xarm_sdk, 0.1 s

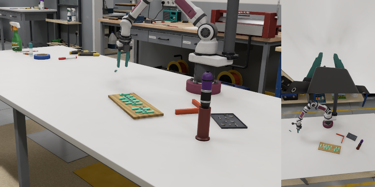R 153 -451 834, -8 -24 -97, 95 -32 0, 36. Camera 1346 1030 1213, -64 -71 -27, -75 66 2
arm.set_servo_cartesian([153.0, -450.8, 833.9, -179.7, 14.5, 71.6])
arm.set_gripper_position(382)

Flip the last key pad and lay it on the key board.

arm.set_servo_cartesian([127.2, -498.5, 829.8, -179.9, 16.6, 63.6])
